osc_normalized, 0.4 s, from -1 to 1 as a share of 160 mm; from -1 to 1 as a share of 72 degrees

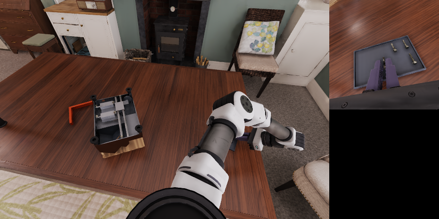R 718 -257 29, 33 75 -58, 92 -40 0, 8. Base. Head 11 48. Camera 247 14 685, 66 13 -74, 19 -98 0

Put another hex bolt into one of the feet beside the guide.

[0.004, 0.390, 0.161, -0.063, 0.021, 0.086, 1.00, 0.000, 0.000, 0.000, 0.000, 0.000]
